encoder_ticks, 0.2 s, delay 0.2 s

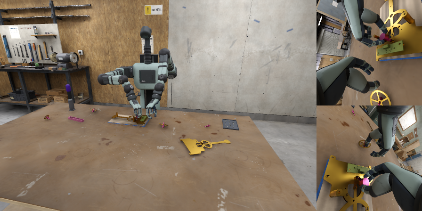R joints 87 27 97 91 62 18 -71, 559 -36 48, -1 -1 -100, 79 61 -1, 16, tips 12 24 104, 20 52 106, 5 54 105, -9 37 47. L joints 132 -12 3 92 -15 0 -38, 603 72 64, 22 22 -95, -65 76 2, 28, tips 13 -19 104, 20 -59 106, 5 -60 105, -8 -34 55. Torso joints 607. Base. Camera 1662 139 526, -94 -3 -34, -3 100 0
3034,2360,3155,3081,2752,2256,1245,16,12,24,104,20,52,106,5,54,105,-9,37,47,3547,1911,2078,3096,1882,2051,1618,28,13,-19,104,20,-59,106,5,-60,105,-8,-34,55,607,0,0,2048

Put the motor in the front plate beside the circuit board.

3031,2359,3150,3081,2745,2259,1236,1,14,37,100,19,44,103,4,48,102,-9,37,47,3546,1911,2078,3095,1882,2050,1618,28,13,-19,104,20,-59,106,5,-59,105,-8,-34,55,607,0,0,2048
